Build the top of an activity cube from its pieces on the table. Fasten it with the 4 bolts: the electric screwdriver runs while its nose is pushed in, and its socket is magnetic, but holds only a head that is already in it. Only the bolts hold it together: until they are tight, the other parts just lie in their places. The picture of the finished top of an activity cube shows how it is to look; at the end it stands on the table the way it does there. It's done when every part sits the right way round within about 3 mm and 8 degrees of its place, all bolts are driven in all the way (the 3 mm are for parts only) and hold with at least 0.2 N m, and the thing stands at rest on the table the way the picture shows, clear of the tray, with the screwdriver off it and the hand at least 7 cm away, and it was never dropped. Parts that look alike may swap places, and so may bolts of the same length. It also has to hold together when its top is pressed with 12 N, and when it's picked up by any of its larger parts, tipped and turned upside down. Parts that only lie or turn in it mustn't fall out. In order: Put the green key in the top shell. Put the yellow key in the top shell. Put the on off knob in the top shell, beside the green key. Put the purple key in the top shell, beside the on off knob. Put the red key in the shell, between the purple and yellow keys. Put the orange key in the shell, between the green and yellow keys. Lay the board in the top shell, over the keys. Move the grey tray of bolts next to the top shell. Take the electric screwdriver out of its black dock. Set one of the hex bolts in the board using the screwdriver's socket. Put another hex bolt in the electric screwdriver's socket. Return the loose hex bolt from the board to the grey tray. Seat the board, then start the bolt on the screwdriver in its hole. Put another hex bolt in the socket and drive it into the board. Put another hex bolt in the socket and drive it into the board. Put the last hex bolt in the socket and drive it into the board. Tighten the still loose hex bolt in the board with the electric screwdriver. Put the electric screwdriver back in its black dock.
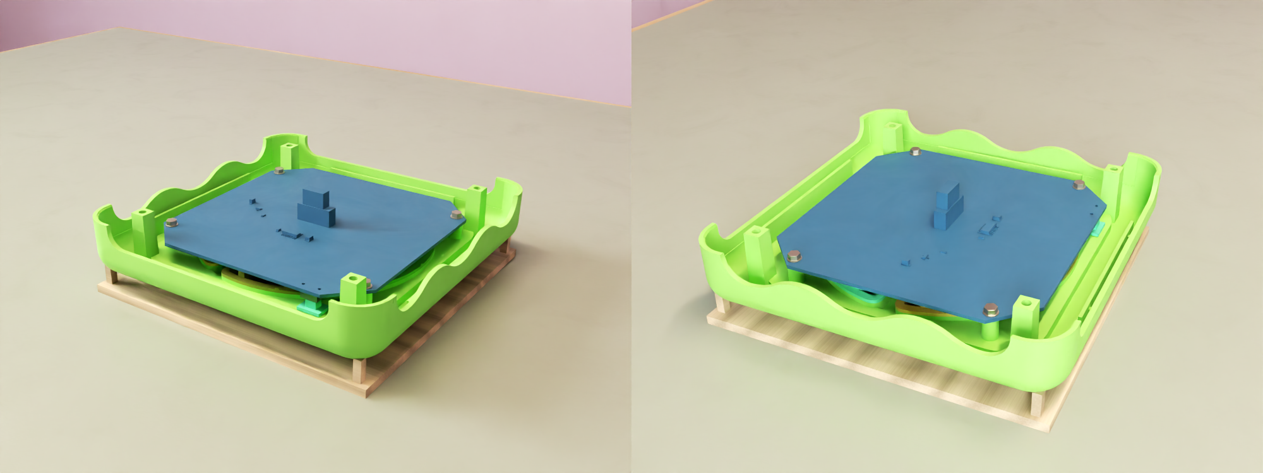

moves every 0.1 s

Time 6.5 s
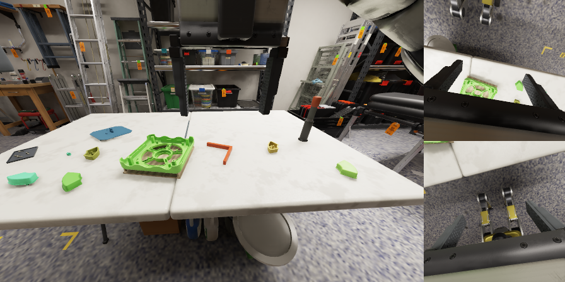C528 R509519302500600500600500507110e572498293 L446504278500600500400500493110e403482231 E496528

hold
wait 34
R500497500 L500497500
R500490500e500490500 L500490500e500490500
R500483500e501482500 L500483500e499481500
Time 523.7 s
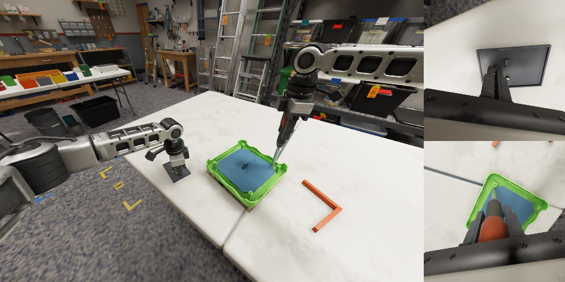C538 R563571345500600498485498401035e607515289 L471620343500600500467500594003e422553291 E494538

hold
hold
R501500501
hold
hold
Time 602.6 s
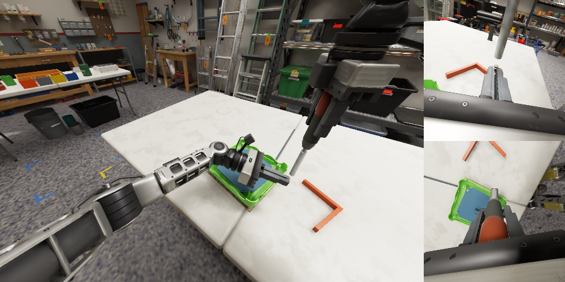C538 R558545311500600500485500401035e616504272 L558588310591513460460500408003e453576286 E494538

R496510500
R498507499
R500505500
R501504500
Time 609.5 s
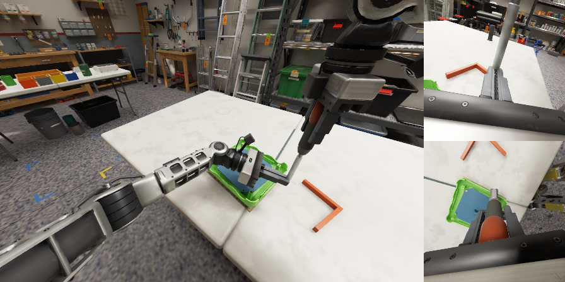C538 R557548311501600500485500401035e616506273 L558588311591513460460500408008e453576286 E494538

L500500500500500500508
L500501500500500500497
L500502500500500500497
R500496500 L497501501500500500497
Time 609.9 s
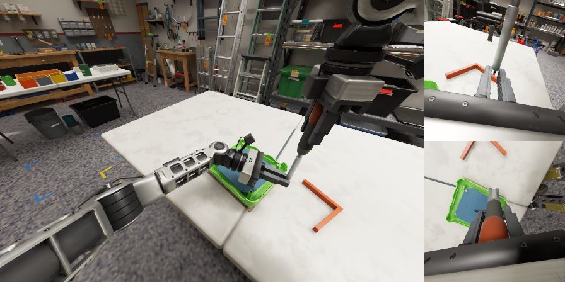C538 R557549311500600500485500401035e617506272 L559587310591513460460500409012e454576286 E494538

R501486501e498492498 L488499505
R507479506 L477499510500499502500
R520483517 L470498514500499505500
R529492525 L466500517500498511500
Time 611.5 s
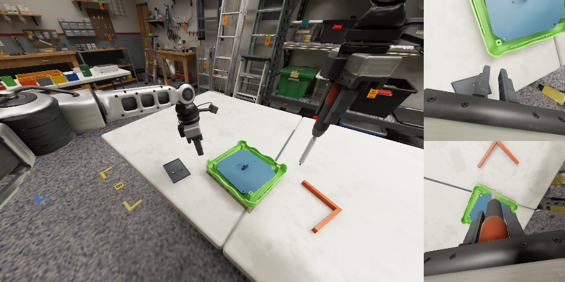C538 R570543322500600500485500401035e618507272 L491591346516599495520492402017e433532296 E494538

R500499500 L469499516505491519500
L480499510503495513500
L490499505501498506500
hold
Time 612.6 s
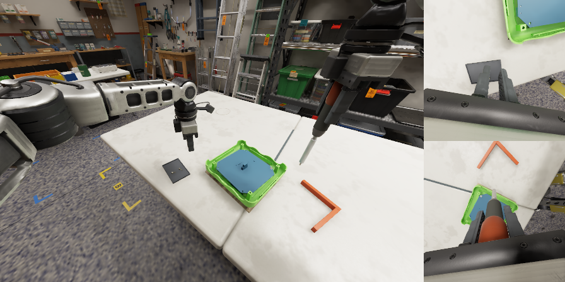C538 R570543322500600500485500401035e618507271 L484591350500600499528499404017e436528297 E494538

R515499491500504500500 L519500502500504501500 B500500464
R520499487500505500500 L525500503500505501500 B500500452
R520499486500505500500 L526500502500506500500 B500500442
R517499487500505500500 L523500501501505500500 B500500434
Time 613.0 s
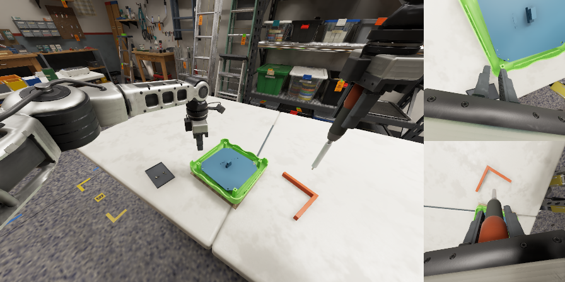C538 R577543317500600500478500402035e623511266 L494591351500600499520499402017e446530298 E494538

R513499489500504500500 L519500501501504500500 B500500429
R510499492500503500500 L514499501500503500500 B500500427
R506499495499502500500 L509499500 B500500428
L503500500 B500500431
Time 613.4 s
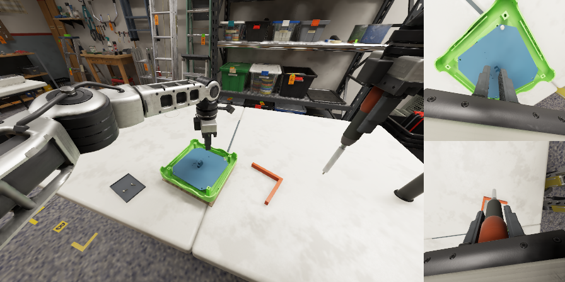C538 R582543313500600500473500404035e625515262 L500591352499600499516499401017e453531298 E494538

R497498501 L497500500 B500500437
R493498505500498500500 L491500500501499500500 B500500446
R489499508500497500500 L485500499501497500500 B500500456
R486499510500496499500 L480500499500496499500 B500500468
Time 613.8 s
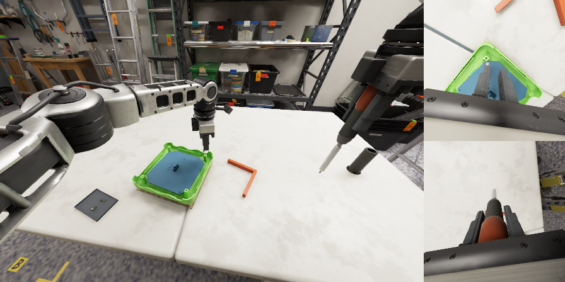C538 R579543315500600499476499403035e624513265 L497591351499600500518500402017e449531298 E494538

R483499512500495499500 L477500499500495499500e477494499 B500500482
R480499514501495500500 L474500498500494500500
R481499513500495500500 L475500497500495500500
R486499509500496500500 L482500497500496500500
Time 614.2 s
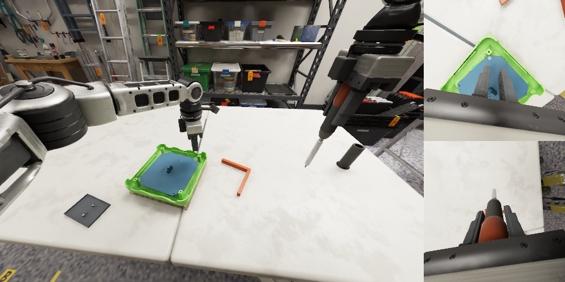C538 R572543321501600500483500401035e619509271 L486591351500600500526500403017e438529297 E494538

R492499504 L491499498
R498499501501499501500 L497499499
L499500500
R499499500
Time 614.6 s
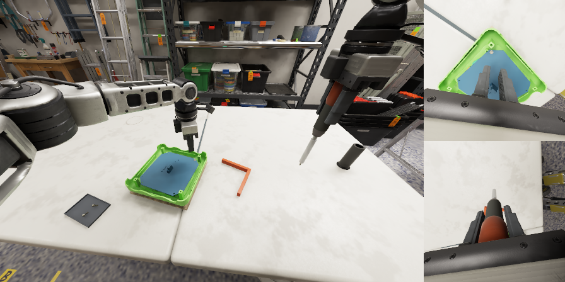C538 R570543322500600500485500401035e618508272 L484591350500600500527500404017e436528297 E494538

R499499500
hold
hold
R500499500
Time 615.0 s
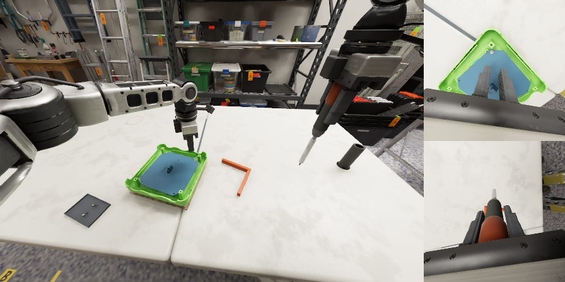C538 R570543322500600500485500401035e618508272 L484591350500600500527500404017e436529297 E494538

hold
hold
hold
hold
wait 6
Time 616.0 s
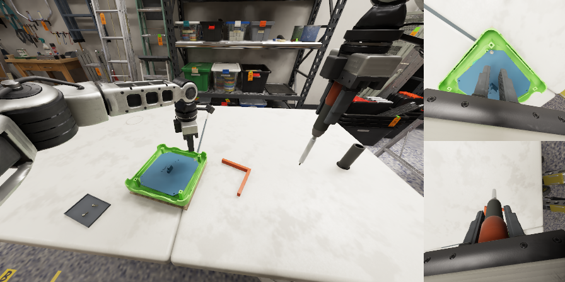C538 R570543322500600500485500401035e618508272 L484591350500600500527500404017e436529297 E494538

hold
hold
L499503501500497500500
L498509502500490500500
L498514502500486500500
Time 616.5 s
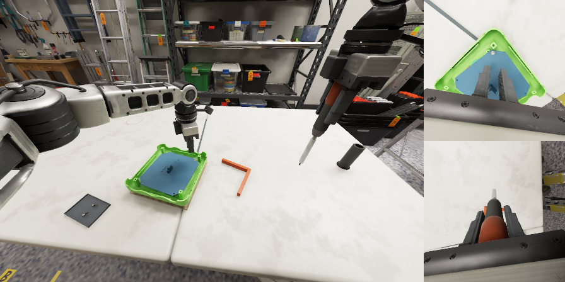C538 R570543322500600500485500401035e618508272 L483594351500600500537500407017e436530297 E494538

L498515502500486500500
L498511502500489500500
L499505501
hold
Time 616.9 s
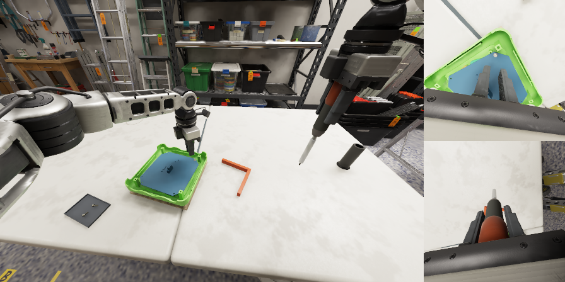C538 R570543322500600500485500401035e618508272 L483598351500600500548500412017e436532297 E494538

hold
L500500500
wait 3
L500500500500499500500
hold
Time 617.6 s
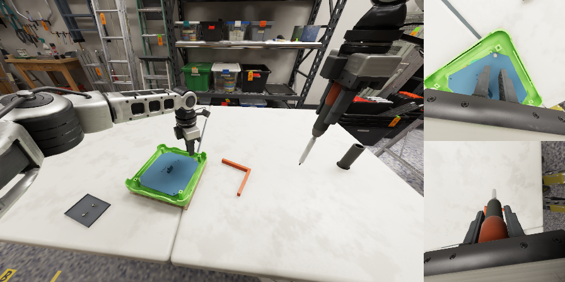C538 R570543322500600500485500401035e618508272 L483598351500600500549500413017e436532297 E494538

L500500500500500500500
hold
hold
hold
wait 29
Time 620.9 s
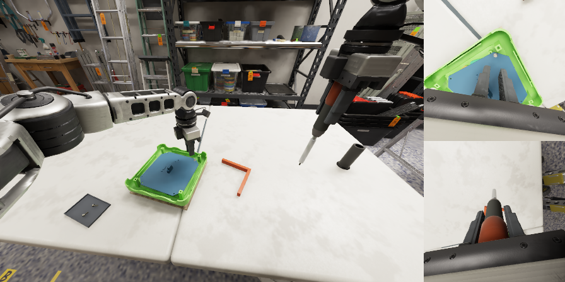C538 R570543322500600500485500401035e618508272 L483598351500600500548500412017e436532297 E494538

hold
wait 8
L500501500
L503509502
L507517504
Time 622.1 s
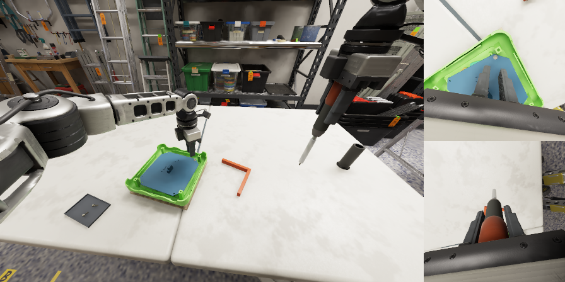C538 R570543322500600500485500401035e618508272 L484601352500600500548500413017e437533297 E494538

L507519504
L505517502
L502514501
L501511501
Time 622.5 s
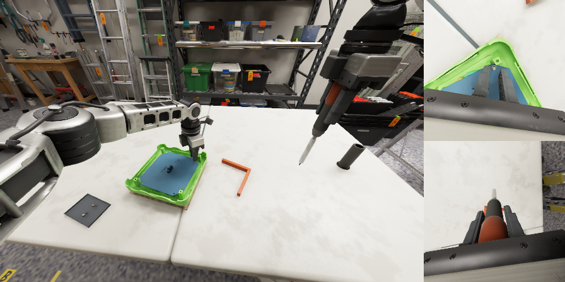C538 R570543322500600500485500401035e618508272 L486608353500600500548500412017e441538298 E494538

L500506500
hold
hold
hold
hold
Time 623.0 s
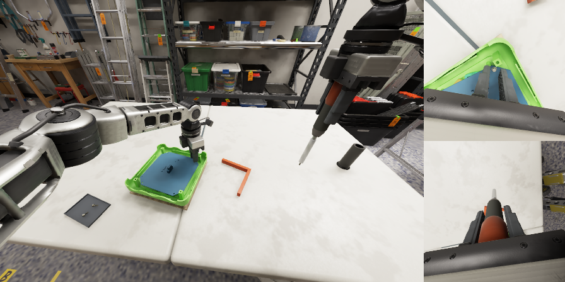C538 R570543322500600500485500401035e618508272 L486609353499600500548500412017e441539298 E494538

L500500500
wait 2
L500500500
hold
L500501500
L500503500
L500504501
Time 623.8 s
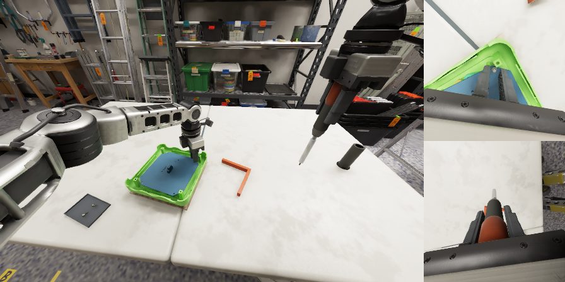C538 R570543322500600500485500401035e618508272 L486609353500600500548500412017e442539298 E494538

L500504501
hold
hold
L500499500500499500497
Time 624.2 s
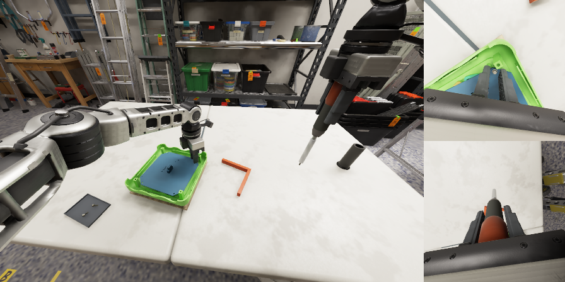C538 R570543322500600500485500401035e618508272 L486610353500600500548500412017e442540298 E494538

L500500500500499500496
L500500500500500500497
hold
L500500500500500500497
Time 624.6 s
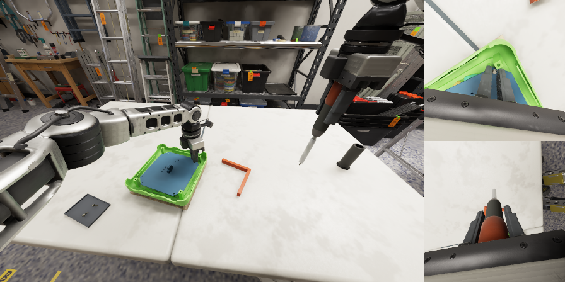C538 R570543322500600500485500401035e618508272 L486610353499600500549500413011e442540298 E494538

hold
hold
hold
hold
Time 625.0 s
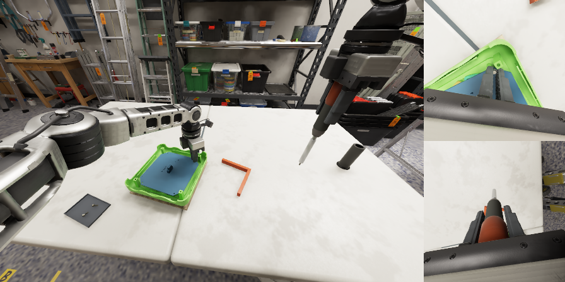C538 R570543322500600500485500401035e618508272 L486610353499600500549500413007e442540298 E494538

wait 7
L500500500
L500498500
L500496500
L500495500
L499495500
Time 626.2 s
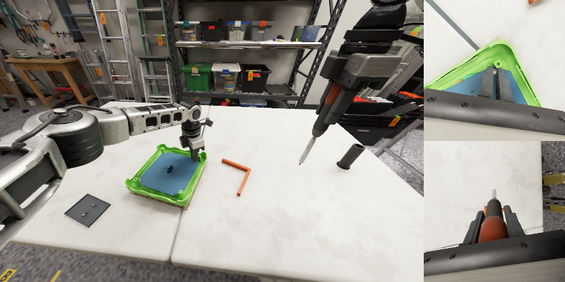C538 R570543322500600500485500401035e618508272 L486609353499600500549500413007e442540298 E494538

L499495500
L500494500e499493500
L500491500
L500488500
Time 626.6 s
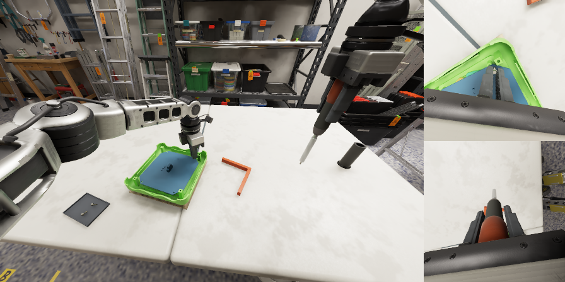C538 R570542322500600500485500401035e618507272 L486604353499600500549500413007e442536298 E494538

L500485500
L500485500
L500490500
hold
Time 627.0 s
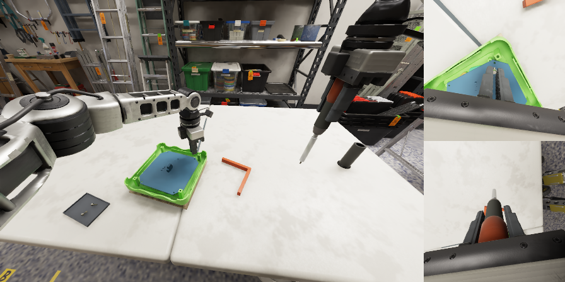C538 R570542322500600500485500401035e617507272 L486599353500600500549500413007e441533298 E494538

hold
hold
hold
hold
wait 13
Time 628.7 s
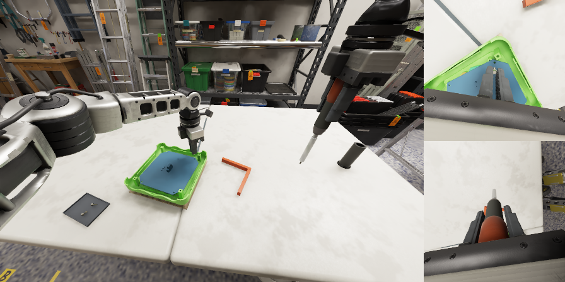C538 R570542322500600500485500401035e618507272 L486599353499600500549500413007e441533298 E494538

hold
hold
hold
hold
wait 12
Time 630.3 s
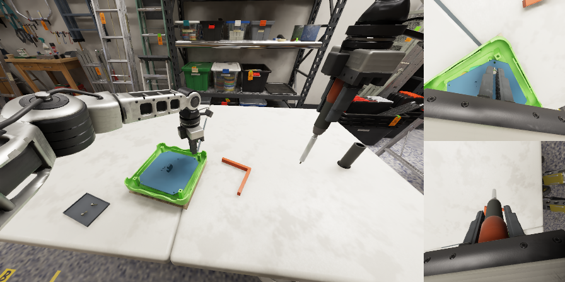C538 R570542322500600500485500401035e618507272 L486599353499600500549500413007e441533298 E494538

hold
hold
hold
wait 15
L499499499
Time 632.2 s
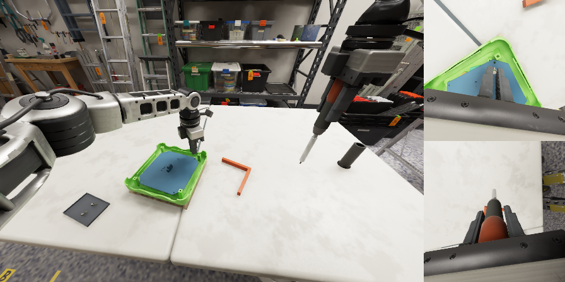C538 R570542322500600500485500401035e618507272 L486599353499600500549500413007e441533298 E494538

L492500495501500498500
L483501489502501496500
L473501482503501494500
L466500477503501493500
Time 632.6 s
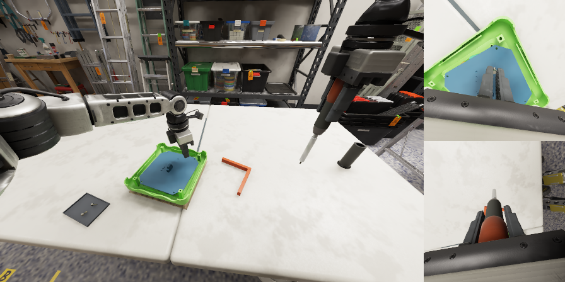C538 R570542322500600500485500401035e617507272 L477599347506600503548500412007e427532295 E494538

L462500474503501493500
L461501473504501492500e444498470
L461501473504501492500
L461500473503501492500
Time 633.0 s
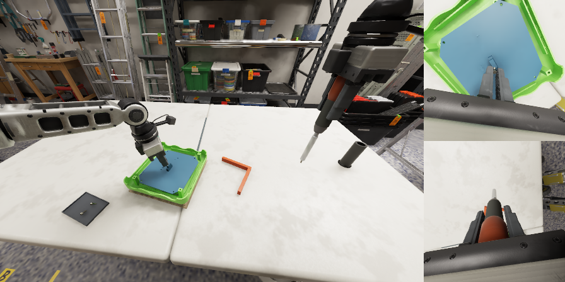C538 R570540322500600500485500401035e617507272 L460598336518598510547500412007e402530282 E494538

L461499474503501492500
L461500474503501492500
L461501473503502492500e465504452
L460501472504502492500
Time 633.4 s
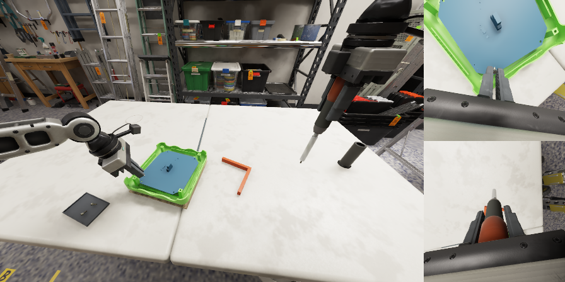C538 R570541322500600500485500401035e617508272 L442599324530594515545500411007e385534262 E494538

L460501473504501492500
L461501473503501492500
L462500474503501492500
L461500473503501492500
